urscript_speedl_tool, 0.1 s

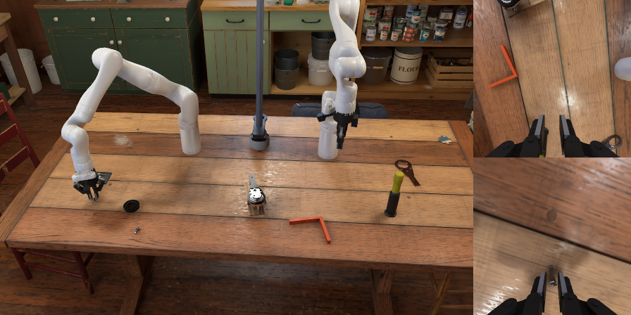R -662 1260 1435, 0 100 0, -98 0 -22, 15. L 359 1009 1414, -1 100 -1, 28 1 96, 20. Camera 2060, -2 60 80, 100 4 0

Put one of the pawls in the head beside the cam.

speedl(in_tool([0.001, 0.030, -0.005, 0.02, -0.01, 0.08]), a=5) # right
rq_move(209) # right
speedl(in_tool([0.000, 0.000, 0.000, 0.00, 0.00, 0.00]), a=5) # left
rq_move(196) # left
